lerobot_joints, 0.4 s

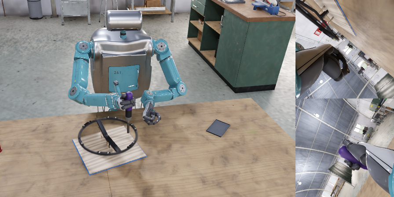R joints 67 14 -45 77 129 20 11, 741 -41 381, 46 79 40, 84 -53 7, 0, tips 67 95 78, 21 31 75, 5 28 63. L joints 38 25 -59 113 -42 -60 -24, 584 109 128, 87 50 3, -49 86 11, 0, tips 18 -42 105, 19 -54 107, 6 -45 63. Torso joints 219. Base. Camera 1858 -331 1093, -82 24 -52, 25 97 5
{"right_j1.pos": 67.4, "right_j2.pos": 14.1, "right_j3.pos": -45.2, "right_j4.pos": 76.7, "right_j5.pos": 129.3, "right_j6.pos": 20.0, "right_j7.pos": 11.5, "right_grip.pos": 0, "right_thumb_x.pos": 66.7, "right_thumb_y.pos": 95.2, "right_thumb_z.pos": 78.2, "right_index_x.pos": 21.2, "right_index_y.pos": 30.6, "right_index_z.pos": 75.0, "right_middle_x.pos": 5.0, "right_middle_y.pos": 27.5, "right_middle_z.pos": 62.6, "left_j1.pos": 38.0, "left_j2.pos": 24.7, "left_j3.pos": -59.0, "left_j4.pos": 113.2, "left_j5.pos": -42.3, "left_j6.pos": -59.8, "left_j7.pos": -23.8, "left_grip.pos": 0, "left_thumb_x.pos": 17.7, "left_thumb_y.pos": -41.5, "left_thumb_z.pos": 105.5, "left_index_x.pos": 19.4, "left_index_y.pos": -54.1, "left_index_z.pos": 107.0, "left_middle_x.pos": 6.2, "left_middle_y.pos": -44.8, "left_middle_z.pos": 62.9, "t1.pos": 219.4, "forward.pos": 0.0, "left.pos": 0.0, "turn_left.pos": 0.0}

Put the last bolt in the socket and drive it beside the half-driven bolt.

{"right_j1.pos": 67.7, "right_j2.pos": 14.4, "right_j3.pos": -45.7, "right_j4.pos": 76.8, "right_j5.pos": 130.1, "right_j6.pos": 20.3, "right_j7.pos": 11.0, "right_grip.pos": 0, "right_thumb_x.pos": 64.2, "right_thumb_y.pos": 95.3, "right_thumb_z.pos": 80.1, "right_index_x.pos": 21.7, "right_index_y.pos": 30.8, "right_index_z.pos": 65.7, "right_middle_x.pos": 5.7, "right_middle_y.pos": 32.8, "right_middle_z.pos": 57.2, "left_j1.pos": 37.8, "left_j2.pos": 24.6, "left_j3.pos": -59.2, "left_j4.pos": 113.3, "left_j5.pos": -43.2, "left_j6.pos": -59.6, "left_j7.pos": -23.8, "left_grip.pos": 0, "left_thumb_x.pos": 17.9, "left_thumb_y.pos": -44.2, "left_thumb_z.pos": 104.2, "left_index_x.pos": 19.9, "left_index_y.pos": -51.1, "left_index_z.pos": 105.1, "left_middle_x.pos": 6.2, "left_middle_y.pos": -44.9, "left_middle_z.pos": 63.5, "t1.pos": 219.5, "forward.pos": -0.1, "left.pos": -0.3, "turn_left.pos": 0.0}
